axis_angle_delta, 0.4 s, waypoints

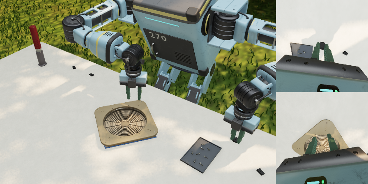R 386 3 83, 1 0 -100, -44 90 -1, 36. L 348 454 57, 0 0 -100, 12 99 0, 15. Base. Camera 1142 594 837, -64 -48 -61, -59 81 -2

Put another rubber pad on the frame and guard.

right position: -1.8 -9.4 0.5; rotation: -0.01 0.02 -1.00 27.5
left position: 5.6 -8.7 1.2; rotation: -0.13 -0.05 0.99 2.4; gripper: 0.0
